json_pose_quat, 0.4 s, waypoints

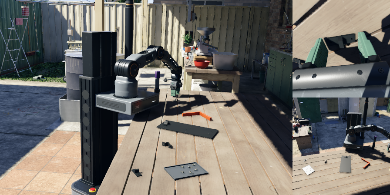R 65 611 23, 0 1 -100, -12 99 1, 62. Base. Camera 1176 -1409 571, -55 80 -25, 82 57 3
{"arm": {"position": [0.065, 0.611, 0.023], "rotation": [0.002, -0.058, 0.998, 0.007], "gripper": 0.062}, "base": [0.000, 0.000, 0.000]}

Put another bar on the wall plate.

{"arm": {"position": [0.065, 0.610, 0.011]}}
